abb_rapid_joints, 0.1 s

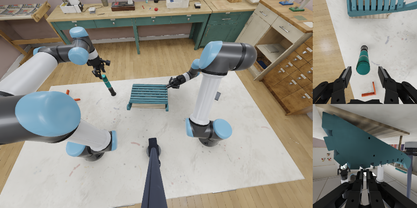R joints -13 32 106 58 35 7, 492 -180 112, -37 92 -11, -93 -37 -3, 6. L joints -4 -2 104 102 90 78, 536 319 266, 0 0 -100, -99 14 0, 62. Camera -94 -7 847, 49 -6 -87, -11 -99 0
T_ROB_R: MoveAbsJ [-13.0,31.6,106.2,58.0,35.0,7.0], vmax, fine, tool0;
T_ROB_R: g_MoveTo 6.1;
T_ROB_L: MoveAbsJ [-4.0,-2.1,104.0,102.0,90.0,77.8], vmax, fine, tool0;
T_ROB_L: g_MoveTo 62.5;

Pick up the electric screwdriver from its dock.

T_ROB_R: MoveAbsJ [-12.9,31.8,106.3,58.3,34.8,6.9], vmax, fine, tool0;
T_ROB_R: g_MoveTo 0.1;
